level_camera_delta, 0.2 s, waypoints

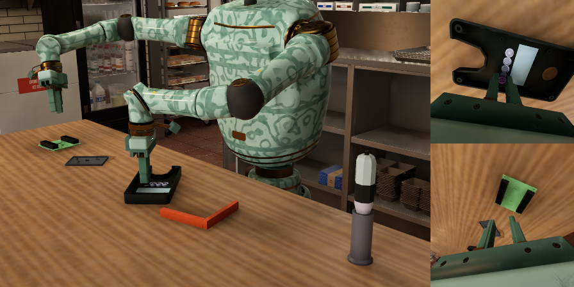R -533 375 1715, 12 93 -34, 19 32 93, 30. L -196 481 1330, 0 100 0, -9 0 -100, 15. Base. Camera 1266, -1 28 96, 100 2 0

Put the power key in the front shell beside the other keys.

R500500500498500500500 L503506498514499499485 B500500500
